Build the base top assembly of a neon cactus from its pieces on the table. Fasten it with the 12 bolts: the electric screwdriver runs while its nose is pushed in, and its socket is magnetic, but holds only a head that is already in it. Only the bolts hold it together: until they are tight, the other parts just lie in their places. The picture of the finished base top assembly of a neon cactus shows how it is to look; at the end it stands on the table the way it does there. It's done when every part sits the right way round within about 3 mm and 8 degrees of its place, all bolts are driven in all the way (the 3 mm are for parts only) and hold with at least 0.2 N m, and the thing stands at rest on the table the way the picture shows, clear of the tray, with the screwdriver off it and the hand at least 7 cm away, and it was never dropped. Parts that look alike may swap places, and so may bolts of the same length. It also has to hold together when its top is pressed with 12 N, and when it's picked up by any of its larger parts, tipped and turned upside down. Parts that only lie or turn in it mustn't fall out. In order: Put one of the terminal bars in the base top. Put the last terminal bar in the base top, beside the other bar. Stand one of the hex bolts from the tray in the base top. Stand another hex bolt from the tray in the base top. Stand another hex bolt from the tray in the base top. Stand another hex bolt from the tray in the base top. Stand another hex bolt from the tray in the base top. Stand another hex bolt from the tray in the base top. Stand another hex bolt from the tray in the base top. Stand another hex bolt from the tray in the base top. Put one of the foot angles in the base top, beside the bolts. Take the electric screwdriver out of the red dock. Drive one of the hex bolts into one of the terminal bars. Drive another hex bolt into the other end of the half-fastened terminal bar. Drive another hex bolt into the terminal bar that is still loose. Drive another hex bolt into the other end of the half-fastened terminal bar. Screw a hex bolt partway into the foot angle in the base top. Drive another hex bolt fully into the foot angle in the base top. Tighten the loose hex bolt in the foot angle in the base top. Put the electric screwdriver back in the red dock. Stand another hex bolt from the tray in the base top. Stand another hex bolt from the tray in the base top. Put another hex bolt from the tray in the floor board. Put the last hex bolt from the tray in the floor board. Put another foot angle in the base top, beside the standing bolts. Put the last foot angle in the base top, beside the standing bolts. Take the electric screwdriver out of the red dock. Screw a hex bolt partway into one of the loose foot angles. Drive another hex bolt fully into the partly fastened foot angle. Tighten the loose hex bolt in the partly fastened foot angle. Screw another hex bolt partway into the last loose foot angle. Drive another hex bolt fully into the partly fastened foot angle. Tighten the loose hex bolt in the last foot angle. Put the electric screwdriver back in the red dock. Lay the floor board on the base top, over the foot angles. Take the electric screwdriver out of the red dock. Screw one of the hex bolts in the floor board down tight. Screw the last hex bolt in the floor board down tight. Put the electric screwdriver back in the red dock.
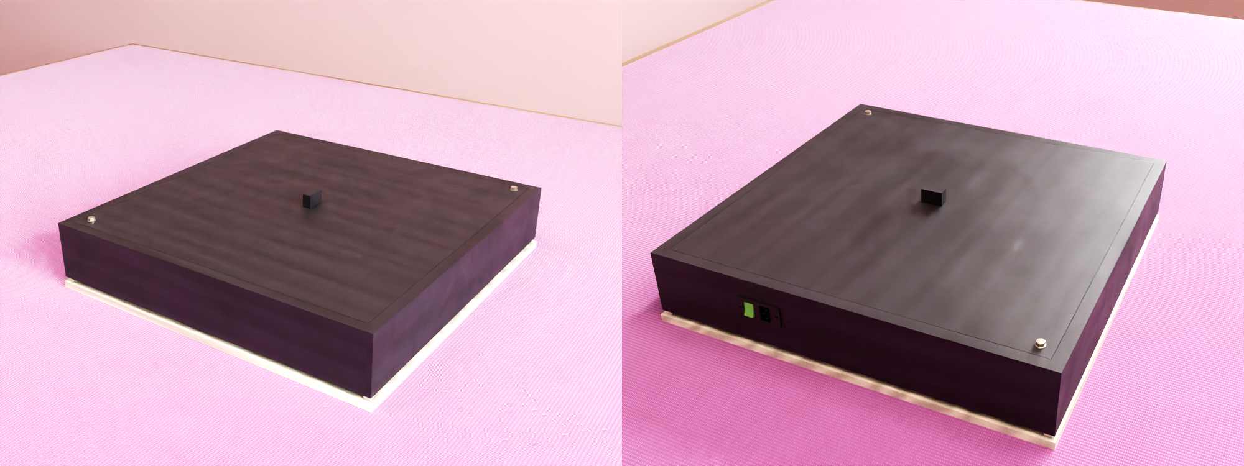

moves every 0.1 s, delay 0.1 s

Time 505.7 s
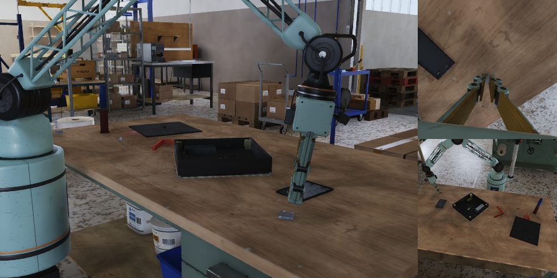C512 R553588489491600502477500403013e471432520

R501507499498509493500
R501510499499506496500
R500508500499503498500
hold
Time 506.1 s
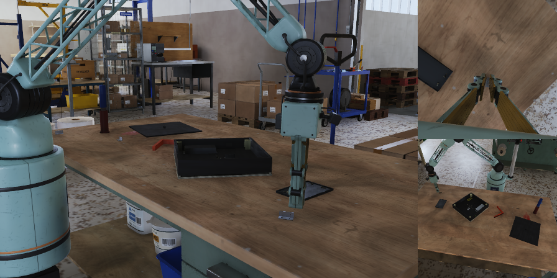C512 R553591489499600500465500406013e470430520

hold
hold
hold
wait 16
R497503502
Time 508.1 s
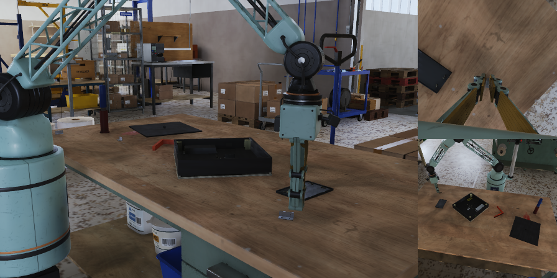C512 R553592489500600500465500406013e470430520

R491507505500501500500
R490510505
R494511502
R499509500
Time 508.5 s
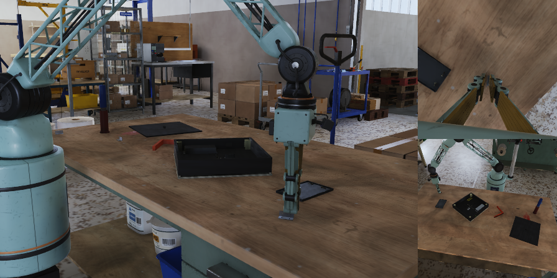C512 R550595491500600500464500407013e470430520

R500505500
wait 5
R500500500500500500488
hold
hold
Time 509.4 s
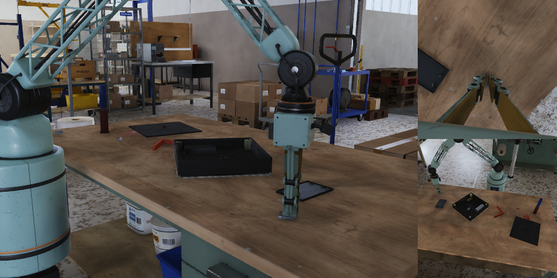C512 R550597491500600500464500407012e470430520

hold
hold
hold
hold
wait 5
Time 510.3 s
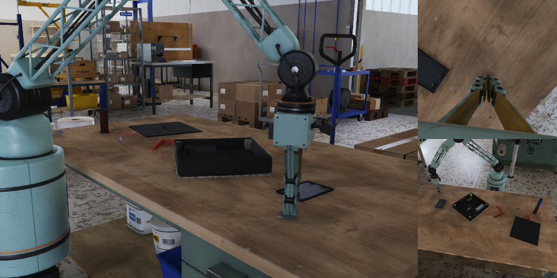C512 R550597491500600500464500407000e470430520

R500498500
R500492500
R500485500
R500481500
R499481500
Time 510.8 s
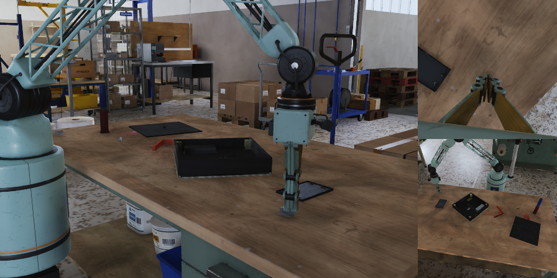C512 R550592491500600500464500407000e468427521

R499485500
R500490500
hold
hold
